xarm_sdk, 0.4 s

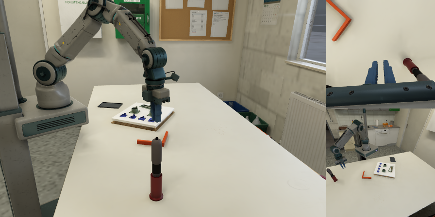R 272 -519 221, 4 0 -100, -3 -100 0, 12. Base. Camera -253 -1186 569, 60 72 -34, 77 -64 2
arm.set_servo_cartesian([272.0, -519.5, 221.1, 179.8, -2.5, -1.7])
arm.set_gripper_position(93)
base.move(0.0, 0.0, 0.0)

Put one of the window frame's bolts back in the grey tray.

arm.set_servo_cartesian([329.6, -445.6, 200.3, 179.8, -3.3, 6.2])
